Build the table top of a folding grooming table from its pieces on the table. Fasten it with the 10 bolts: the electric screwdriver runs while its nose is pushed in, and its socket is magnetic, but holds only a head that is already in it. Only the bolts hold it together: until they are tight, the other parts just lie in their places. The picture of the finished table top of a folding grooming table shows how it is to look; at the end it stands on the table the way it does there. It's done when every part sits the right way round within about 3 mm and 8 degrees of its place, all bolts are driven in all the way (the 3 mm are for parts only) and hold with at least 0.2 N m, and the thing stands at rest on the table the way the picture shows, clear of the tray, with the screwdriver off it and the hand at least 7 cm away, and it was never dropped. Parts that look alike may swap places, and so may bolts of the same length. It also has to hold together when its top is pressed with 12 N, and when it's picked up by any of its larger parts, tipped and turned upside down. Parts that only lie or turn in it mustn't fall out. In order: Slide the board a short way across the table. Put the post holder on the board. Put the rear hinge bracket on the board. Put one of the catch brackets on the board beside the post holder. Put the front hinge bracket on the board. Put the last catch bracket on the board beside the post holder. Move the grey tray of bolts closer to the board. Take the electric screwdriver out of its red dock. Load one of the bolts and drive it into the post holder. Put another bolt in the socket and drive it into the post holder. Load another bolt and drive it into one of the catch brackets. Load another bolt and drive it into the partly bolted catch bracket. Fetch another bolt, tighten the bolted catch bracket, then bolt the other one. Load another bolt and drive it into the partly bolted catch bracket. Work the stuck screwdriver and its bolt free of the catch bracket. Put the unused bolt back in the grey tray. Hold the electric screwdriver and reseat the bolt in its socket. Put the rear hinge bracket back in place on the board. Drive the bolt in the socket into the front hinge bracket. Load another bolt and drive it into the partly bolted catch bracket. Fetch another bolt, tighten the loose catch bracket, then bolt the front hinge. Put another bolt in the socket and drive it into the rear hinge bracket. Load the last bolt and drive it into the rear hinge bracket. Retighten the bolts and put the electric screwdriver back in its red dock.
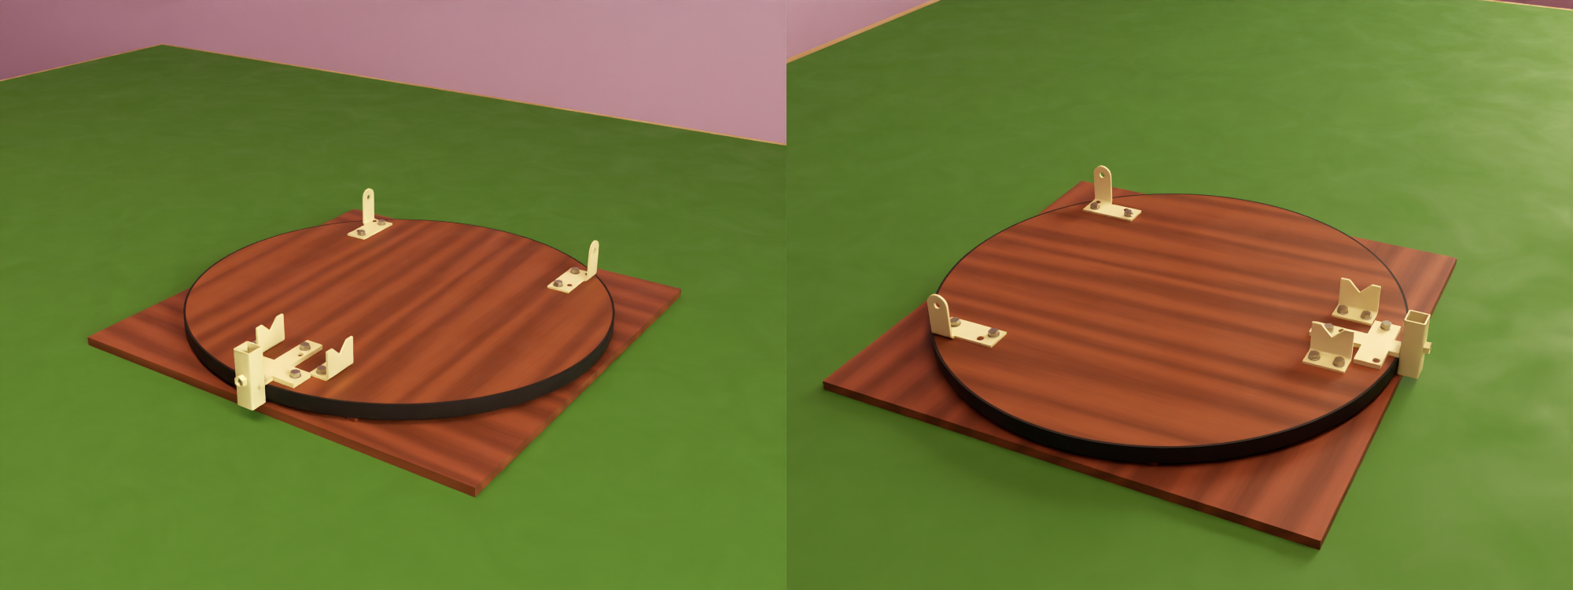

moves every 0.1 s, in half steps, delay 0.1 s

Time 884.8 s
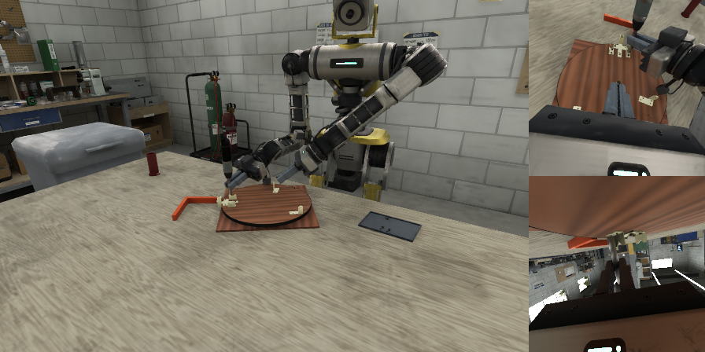C522 R466604488431534436569505428011e537588587 L508597481422562504506501600002e601513462

hold
hold
hold
R498500501
R498500501498496501500
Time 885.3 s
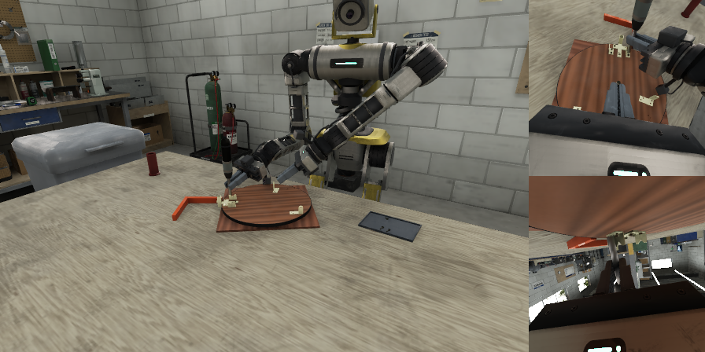C522 R466604488431534437569506428011e537588587 L508597481422562504506501600002e601513462

R497500500500490500500
R499500498500484500500
R499500498500476500500
R500502497498470501500
R502502499501468502500
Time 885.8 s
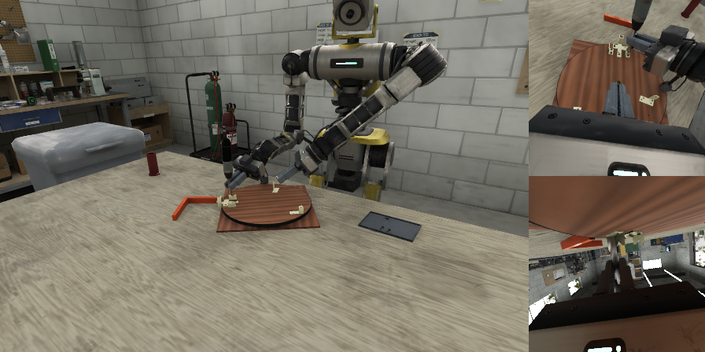C522 R466604488439534428577505437011e528588593 L508597481422562504506501600002e601513462

R502502499500468500500
R500502497500468500500
R500502497500466500500
R500502500500468500500
R502502499500468500500
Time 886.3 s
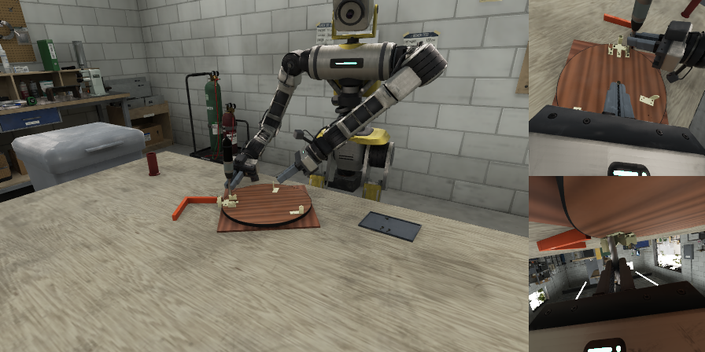C522 R467604487463534413593505462011e503580605 L508597481422562504506501600002e601513462

R502502499500468500500
R502502499500466500500
R502502499500466500500
R502502499502466499500
R502502499502468499500
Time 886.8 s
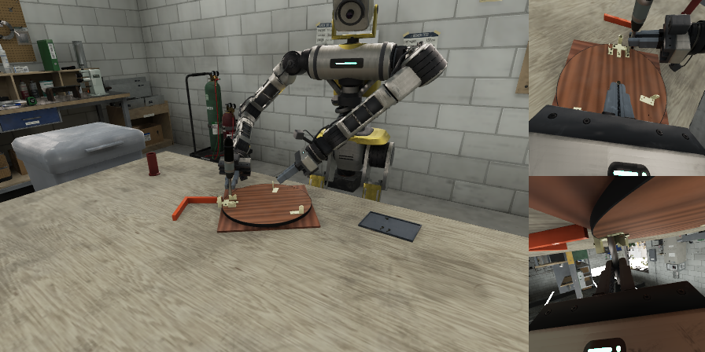C522 R468604487490533406599506492011e480563607 L508597481422562504506501600002e601513462

R500502500500468500500
R500502503500468500500
R498502501502468499500
R498502501502468499500
R498502501500468500500
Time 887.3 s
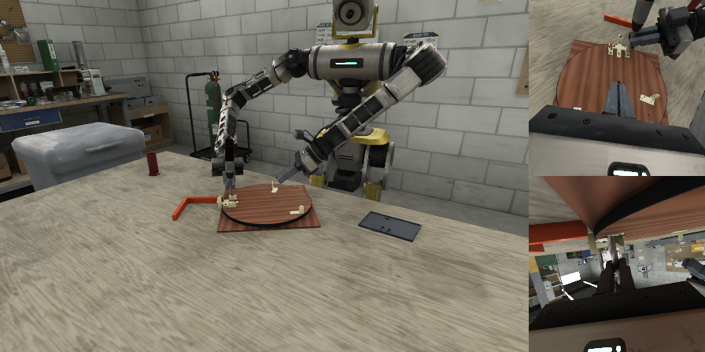C522 R468604487519533408597505522011e466547598 L508597481422562504506501600002e601513462

R498502501501468502500e486480461
R500502500501468502500
R500502500501468502500
R500502500498468501500
R500502500500468500500
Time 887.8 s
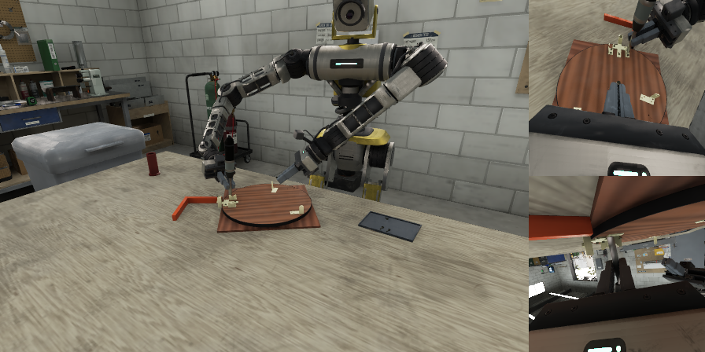C522 R469604488546534418586505550011e463543588 L508597481422562504506501600002e601513462

R500502500501470502500
R500502500501470502500
R500502500498470501500
R500502500498472501500
R500502500500476500500
